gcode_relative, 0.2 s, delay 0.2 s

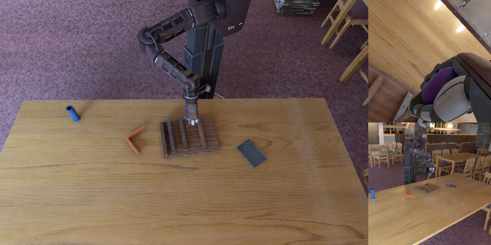R 381 -423 253, -18 13 -98, 85 -48 -22, 21, tips 14 21 104, 20 53 104, 5 56 104, -8 36 47, -18 35 43. Base. Camera 849 -798 1180, -43 30 -85, 54 84 2

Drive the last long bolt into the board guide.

G91 G1 X-5.6 Y-19.4 Z-0.5 A3.8 B2.6 C5.9 S6.4
